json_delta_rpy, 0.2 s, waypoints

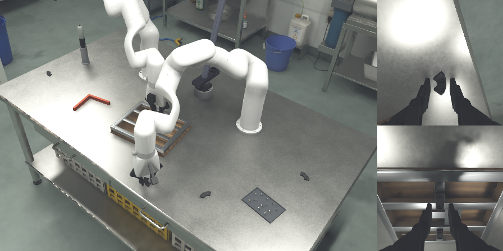R 344 -12 843, 1 1 -100, -15 99 1, 31. L 642 202 786, 0 0 -100, 90 -44 0, 37. Camera 1370 960 1989, -60 -46 -66, -63 78 3

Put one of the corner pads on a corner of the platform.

{"right": {"position": {"x": 20.2, "y": 1.7, "z": 21.0}, "rotation": {"roll": -0.1, "pitch": 0.2, "yaw": -0.2}}, "left": {"position": {"x": -0.3, "y": -0.1, "z": -0.3}, "grip": 0.16}}
